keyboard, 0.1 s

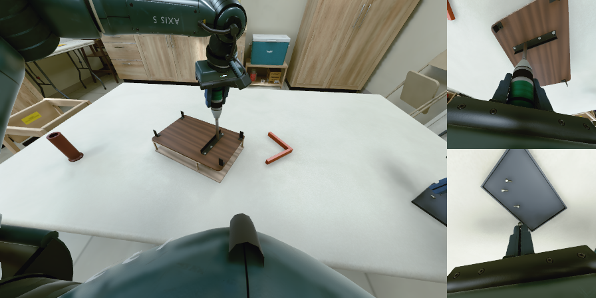R 624 386 224, -14 99 5, -7 4 -100, 2. L -24 220 430, -14 94 31, -91 0 -41, 37. Base. Head 6 45. Camera 441, 0 71 71, 100 0 0

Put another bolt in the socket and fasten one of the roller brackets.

R> a22 r2 w7 i2 q7 j2 x2 L> f1 x37
